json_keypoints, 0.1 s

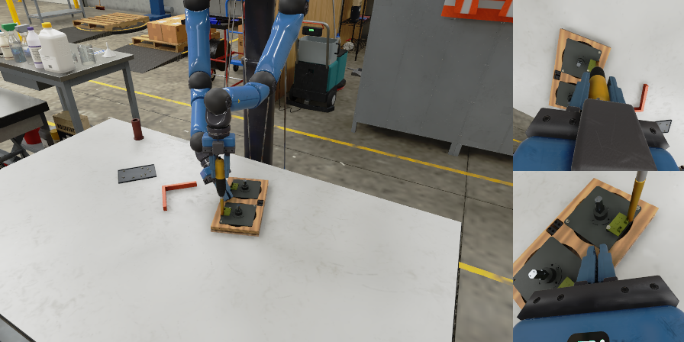R 632 169 41, 38 65 -66, 86 -51 0, 8. L 717 192 203, 15 5 -99, 39 -92 1, 31. Base. Camera 1494 615 791, -78 -30 -55, -37 93 1
{"right": {"points": [585.7, 91.2, 120.4, 619.7, 175.8, 41.1, 643.5, 161.9, 41.3]}, "left": {"points": [699.5, 186.2, 321.0, 727.2, 169.0, 202.7, 707.7, 215.9, 202.3]}, "base": [0.0, 0.0, 0.000]}

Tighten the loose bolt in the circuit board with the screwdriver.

{"right": {"points": [584.9, 91.4, 116.1, 617.8, 175.6, 35.9, 642.6, 161.1, 36.0]}, "left": {"points": [700.7, 186.0, 320.5, 721.4, 184.0, 201.9, 713.7, 202.5, 201.9]}, "base": [0.0, -0.1, 0.000]}
